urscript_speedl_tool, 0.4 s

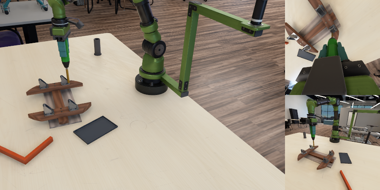R -332 467 1073, 0 100 0, 2 0 100, 33. Camera 674, 2 54 84, 100 -3 0

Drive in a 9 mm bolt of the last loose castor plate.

speedl(in_tool([0.001, 0.000, 0.015, 0.00, 0.00, 0.00]), a=5)
rq_move(255)
